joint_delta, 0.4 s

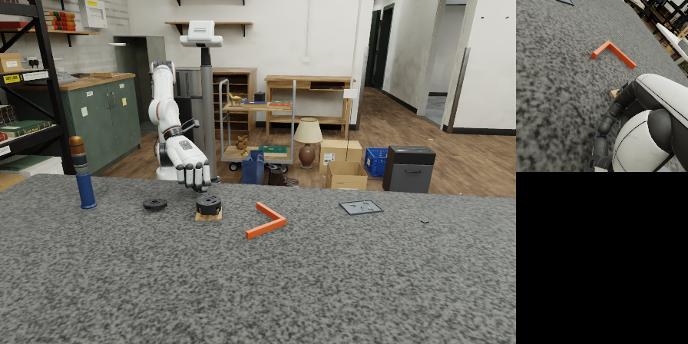R joints -20 -14 122 16 46 -57, 473 243 13, 3 2 -100, 66 75 3, 0, tips 25 50 154, 26 80 156, 9 63 92, -14 60 81, -31 58 74. Torso joints 180. Base. Camera 1463 557 487, -93 -10 -36, -11 99 1

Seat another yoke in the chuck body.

R500508509525496465501t500503499i501496498m500500500r500499500l500500500 B500500500
